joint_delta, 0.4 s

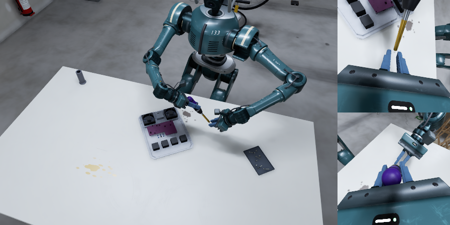R joints 66 -1 -59 59 -69 82 81, 441 161 213, -48 73 -49, 62 68 40, 32. L joints 79 71 -96 101 -59 60 -64, 420 257 110, -1 -61 -79, -98 -14 13, 16. Torso joints 367. Base. Camera 1160 492 1136, -51 -36 -78, -58 82 0

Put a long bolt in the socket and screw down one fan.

R508525499538498500539468 L525524506494500544572498 B500500500
